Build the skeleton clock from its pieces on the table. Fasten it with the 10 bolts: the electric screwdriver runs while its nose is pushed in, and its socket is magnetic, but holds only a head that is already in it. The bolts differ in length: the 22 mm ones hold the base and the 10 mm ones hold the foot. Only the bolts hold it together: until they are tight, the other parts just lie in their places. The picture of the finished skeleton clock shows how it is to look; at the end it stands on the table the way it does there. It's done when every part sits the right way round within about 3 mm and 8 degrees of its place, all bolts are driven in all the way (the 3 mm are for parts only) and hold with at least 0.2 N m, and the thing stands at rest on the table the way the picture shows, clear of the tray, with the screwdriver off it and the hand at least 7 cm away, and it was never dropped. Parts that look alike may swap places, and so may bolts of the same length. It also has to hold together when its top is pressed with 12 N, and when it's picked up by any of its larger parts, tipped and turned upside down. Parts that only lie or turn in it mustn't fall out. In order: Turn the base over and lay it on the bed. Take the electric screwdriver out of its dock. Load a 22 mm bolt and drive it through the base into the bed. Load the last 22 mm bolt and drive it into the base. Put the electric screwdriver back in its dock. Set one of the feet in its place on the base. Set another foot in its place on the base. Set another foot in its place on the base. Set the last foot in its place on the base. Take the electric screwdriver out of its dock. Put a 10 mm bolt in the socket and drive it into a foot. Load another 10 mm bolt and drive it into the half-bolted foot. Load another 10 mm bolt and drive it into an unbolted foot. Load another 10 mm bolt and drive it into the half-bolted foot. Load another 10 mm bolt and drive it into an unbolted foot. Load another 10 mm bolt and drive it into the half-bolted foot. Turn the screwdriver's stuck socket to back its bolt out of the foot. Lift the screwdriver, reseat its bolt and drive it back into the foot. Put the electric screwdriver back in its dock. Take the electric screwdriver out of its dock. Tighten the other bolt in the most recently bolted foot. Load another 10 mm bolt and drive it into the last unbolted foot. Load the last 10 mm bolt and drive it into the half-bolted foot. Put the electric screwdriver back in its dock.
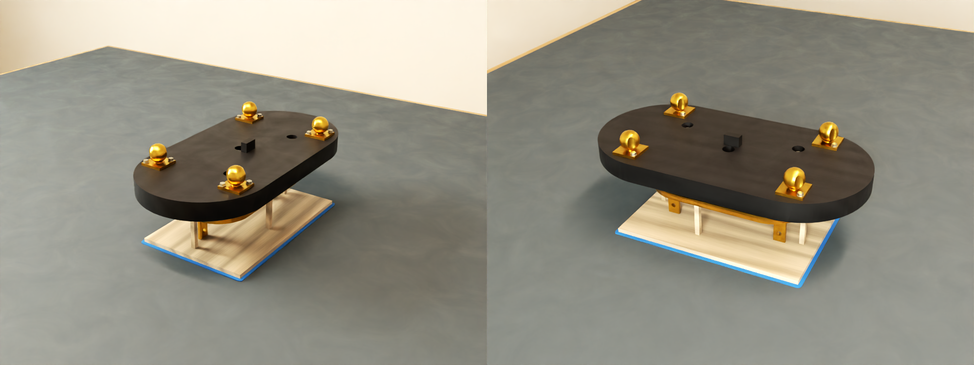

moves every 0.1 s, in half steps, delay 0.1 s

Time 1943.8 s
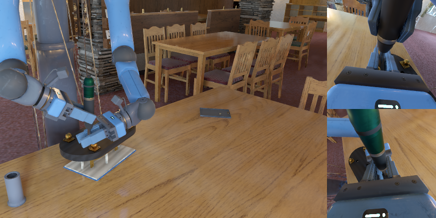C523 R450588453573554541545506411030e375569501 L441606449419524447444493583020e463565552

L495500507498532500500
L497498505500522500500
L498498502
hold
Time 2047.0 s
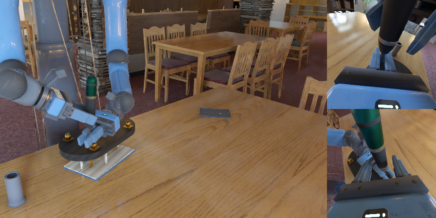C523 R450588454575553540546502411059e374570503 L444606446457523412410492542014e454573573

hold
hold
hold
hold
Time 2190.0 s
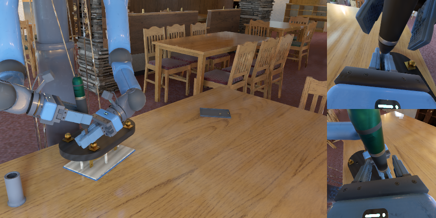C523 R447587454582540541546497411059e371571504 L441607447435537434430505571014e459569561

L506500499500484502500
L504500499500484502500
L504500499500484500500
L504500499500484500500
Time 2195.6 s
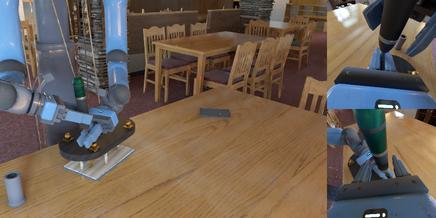C523 R447587454582540541546497411059e371571504 L444607446463537415409505542014e453573574

hold
hold
hold
hold
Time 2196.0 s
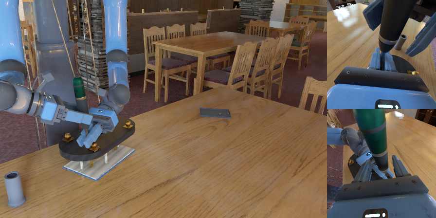C523 R447587454582540541546497411059e371571504 L444607446463537415409505542014e453573574

hold
hold
hold
hold
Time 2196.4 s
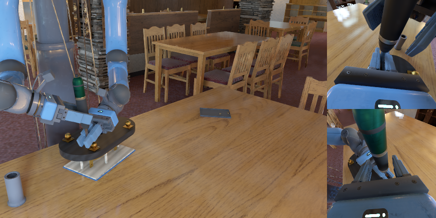C523 R447587454582540541546497411059e371571504 L444607446462537415410505542014e453573574

hold
hold
hold
hold
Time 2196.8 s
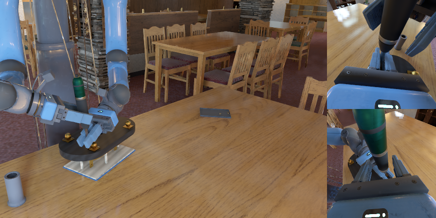C523 R447587454582540541546497411059e371571504 L444607446463537415409505542014e453573574

hold
hold
L497502496500502502515
L497502496500502502508
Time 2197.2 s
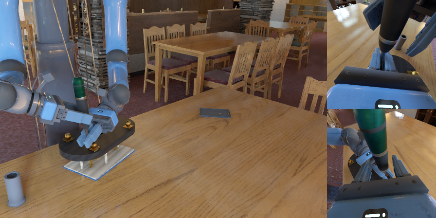C523 R447587454582540541546497411059e371571504 L444607446463537415409505542014e453573574

hold
hold
hold
L500498500
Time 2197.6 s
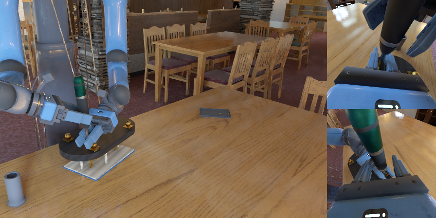C523 R447587454582540541546497411059e371571504 L443607446462537415410504542022e453573573

hold
hold
hold
hold
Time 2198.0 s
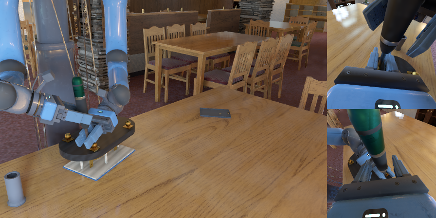C523 R447587454582540541546497411059e371571504 L443607446462537415410504542022e453573573

hold
hold
hold
hold
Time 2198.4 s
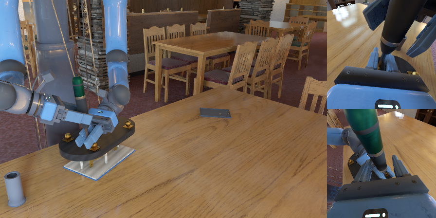C523 R447587454582540541546497411059e371571504 L444607446462537415410504542022e453573573

hold
hold
hold
hold
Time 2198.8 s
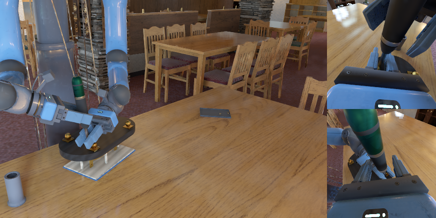C523 R447587454582540541546497411059e371571504 L444607446462537415410504542022e453573573

hold
hold
hold
hold
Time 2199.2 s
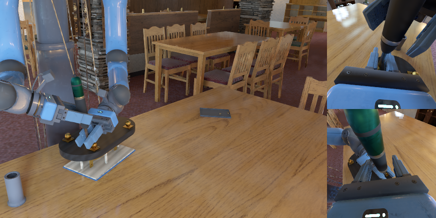C523 R447587454582540541546497411059e371571504 L444607446462537415410504542022e453573573

hold
hold
hold
hold
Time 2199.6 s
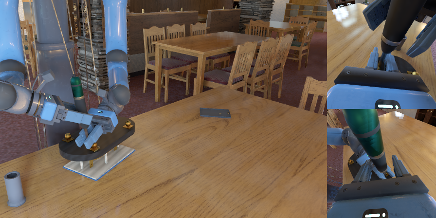C523 R447587454582540541546497411059e371571504 L444607446462537415410504542022e453573573

hold
hold
hold
hold
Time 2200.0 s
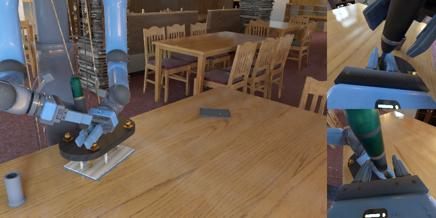C523 R447587454582540541546497411059e371571504 L444607446462537415410504542022e453573573

hold
hold
hold
hold
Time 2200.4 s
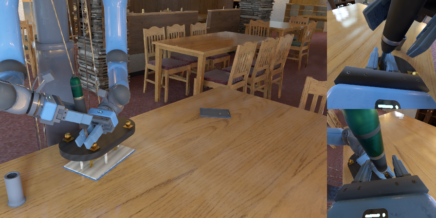C523 R447587454582540541546497411059e371571504 L444607446462537415410504542022e453573573

hold
hold
hold
hold
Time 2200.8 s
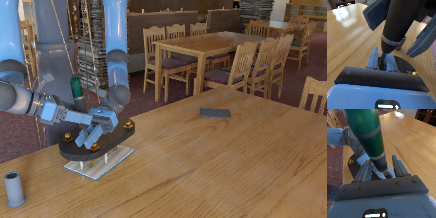C523 R447587454582540541546497411059e371571504 L444607446462537415410504542022e453573573

hold
hold
hold
hold
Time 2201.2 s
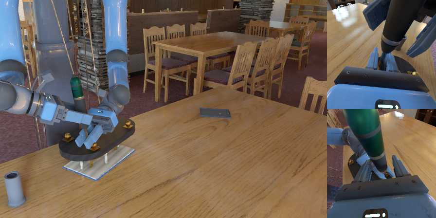C523 R447587454582540541546497411059e371571504 L444607446462537415410504542022e453573573

hold
hold
hold
hold
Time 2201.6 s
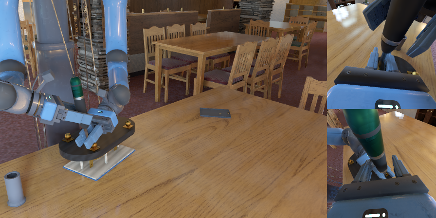C523 R447587454582540541546497411059e371571504 L444607446462537415410504542022e453573573

hold
hold
hold
hold
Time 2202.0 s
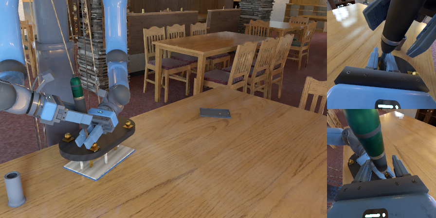C523 R447587454582540541546497411059e371571504 L444607446462537415410504542022e453573573

hold
hold
hold
hold
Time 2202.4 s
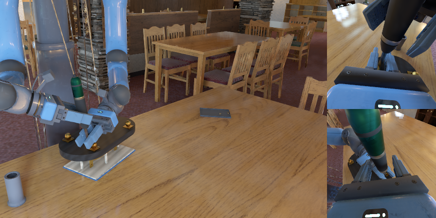C523 R447587454582540541546497411059e371571504 L444607446462537415410504542022e453573573

hold
hold
hold
hold
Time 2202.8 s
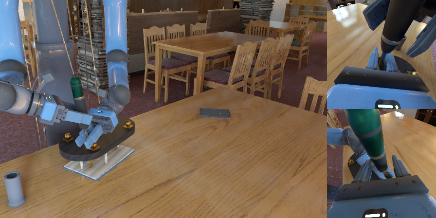C523 R447587454582540541546497411059e371571504 L444607446462537415410504542022e453573573

hold
hold
hold
hold
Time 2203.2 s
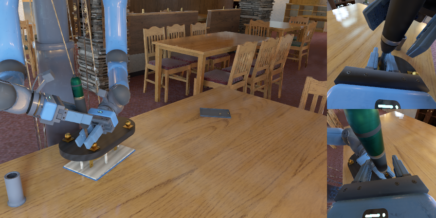C523 R447587454582540541546497411059e371571504 L444607446462537415410504542022e453573573

hold
hold
hold
L498500500500502500500
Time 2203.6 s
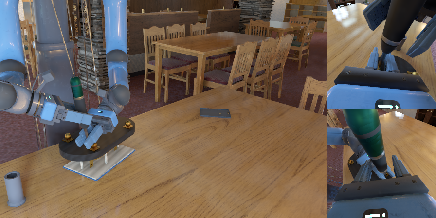C523 R447587454582540541546497411059e371571504 L444607446462537415410504542022e453573573

L496500503500512500500
R500500498502500500500 L494498503502524500500
R500500498504500499500 L494500503502532500500
R500500498 L492500503502534500500
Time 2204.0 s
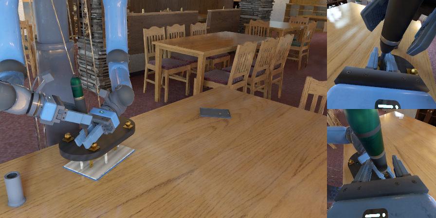C523 R447587453582540541546498411059e371571504 L442607446452538421415504553022e454572571

R499500496502500500500 L493500505502532500500
R497500496502500500500 L493500507502532500500
R498498500502500500500 L493500507502532500500
L495498505504532499500
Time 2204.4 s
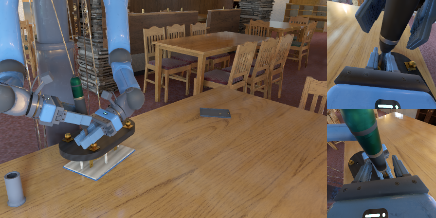C523 R447587453582539542546499411059e371570503 L441607447434538435431504572022e458570562

R500500500 L493500507504532499500
L493500507502532500500
L495502507502532500500
L497500507504530499500
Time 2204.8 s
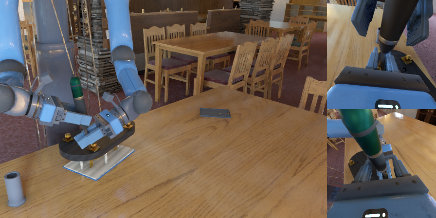C523 R447587453582538542546500411059e371570503 L440607449421539453451503587022e462565551

L499500504502518500500
hold
hold
hold
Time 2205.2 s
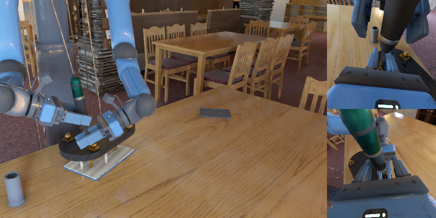C523 R447587453582538542546500411059e371570503 L439607449416540463460502592022e465561544

hold
hold
hold
hold
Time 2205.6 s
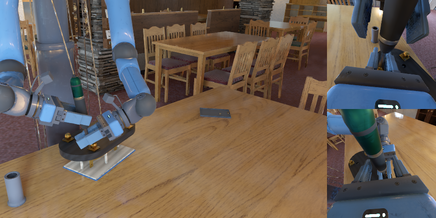C523 R447587453582538542546500411059e371570503 L439607449416540463460502592022e465561544

hold
hold
hold
hold
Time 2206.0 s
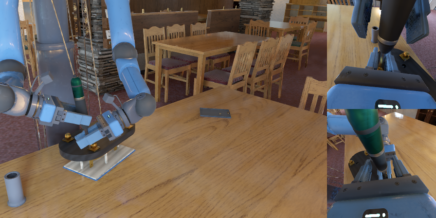C523 R447587453582538542546500411059e371570503 L439607449416540463460502592022e465561544

hold
hold
hold
hold
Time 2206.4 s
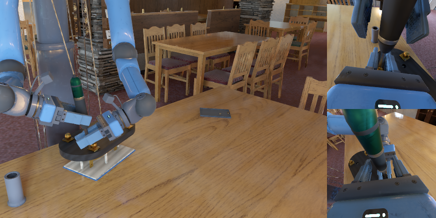C523 R447587453582538542546500411059e371570503 L439607449416540463460502592022e465561544

hold
hold
hold
hold
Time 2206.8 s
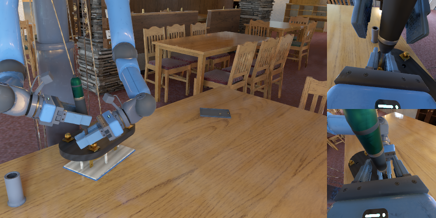C523 R447587453582538542546500411059e371570503 L439607449416540463460502592022e465561544

hold
hold
hold
hold
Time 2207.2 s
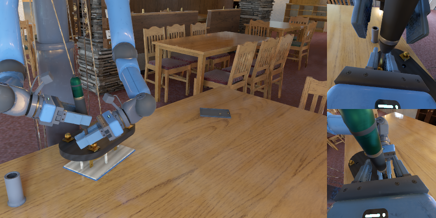C523 R447587453582538542546500411059e371570503 L439607449416540463460502592022e465561544

hold
hold
hold
hold
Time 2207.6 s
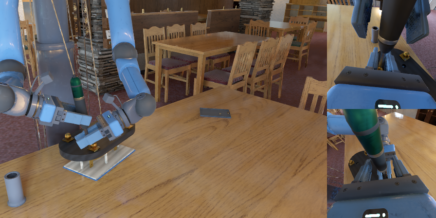C523 R447587453582538542546500411059e371570503 L439607449416540463460502592022e465561544

hold
hold
hold
hold
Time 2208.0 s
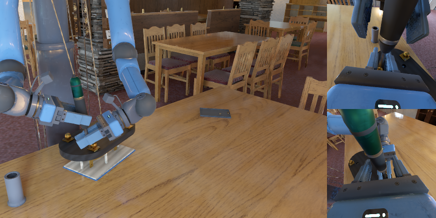C523 R447587453582538542546500411059e371570503 L439607449416540463460502592022e465561544

hold
hold
hold
hold
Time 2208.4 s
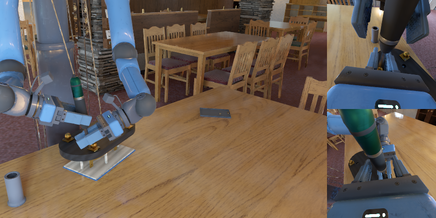C523 R447587453582538542546500411059e371570503 L439607449416540463460502592022e465561544

hold
hold
hold
hold
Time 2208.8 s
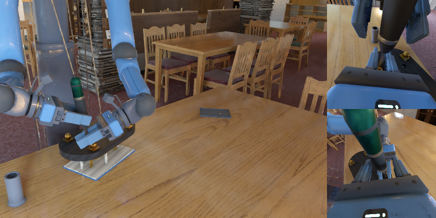C523 R447587453582538542546500411059e371570503 L439607449416540463460502592022e465561544

hold
hold
hold
hold
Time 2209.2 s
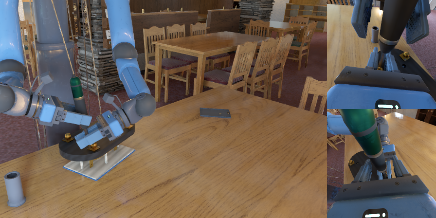C523 R447587453582538542546500411059e371570503 L439607449416540463460502592022e465561544

hold
hold
hold
hold
